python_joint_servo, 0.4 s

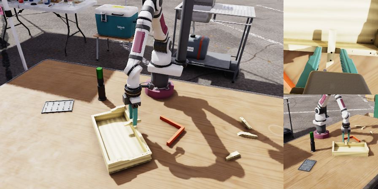R joints 5 33 114 -11 40 36, 365 -35 68, 0 0 -100, -78 -62 0, 36. Camera 1044 201 688, -79 -23 -56, -29 96 2
arm.servo_j([0.093, 0.568, 1.981, -0.185, 0.692, 0.634])
arm.gripper.move(0.036)

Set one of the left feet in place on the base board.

arm.servo_j([0.093, 0.588, 1.988, -0.176, 0.659, 0.643])
